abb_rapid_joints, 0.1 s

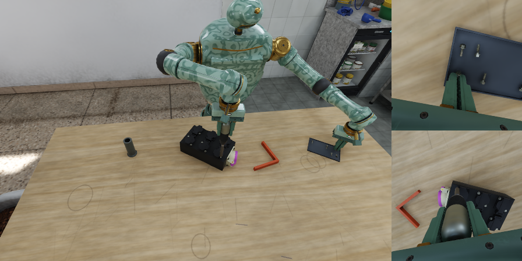R joints 125 25 -101 74 -110 113 20, 607 -153 244, 4 0 -100, -16 -99 0, 34. L joints 58 48 -28 73 99 -126 -166, 567 461 15, 0 0 -100, -58 -82 0, 3. Torso joints 210. Base. Camera 1116 -328 797, -69 8 -72, 12 99 1
T_ROB_R: MoveAbsJ [124.8,24.9,-100.6,74.1,-110.4,112.6,20.1], vmax, fine, tool0;
T_ROB_R: g_MoveTo 34.4;
T_ROB_L: MoveAbsJ [57.8,47.5,-28.4,72.7,98.7,-125.9,-165.9], vmax, fine, tool0;
T_ROB_L: g_MoveTo 3.0;
Set_torso [210.4];
Set_base [0.0,0.0,0.0];

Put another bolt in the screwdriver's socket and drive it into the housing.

T_ROB_R: MoveAbsJ [124.3,24.8,-100.6,74.0,-110.5,112.2,20.4], vmax, fine, tool0;
T_ROB_R: g_MoveTo 24.4;
T_ROB_L: MoveAbsJ [57.7,47.5,-28.3,72.6,98.5,-125.7,-166.1], vmax, fine, tool0;
T_ROB_L: g_MoveTo 4.4;
